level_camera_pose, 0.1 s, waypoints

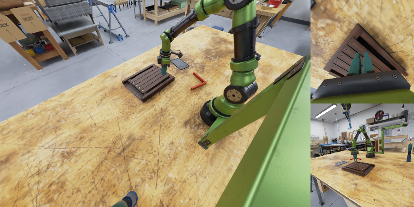R 58 463 587, -1 100 -1, 10 -1 -99, 12. Camera 536, 0 82 57, 100 0 0
R515616397499600499510499401012

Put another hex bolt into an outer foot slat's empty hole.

R529616410500600500479500402012
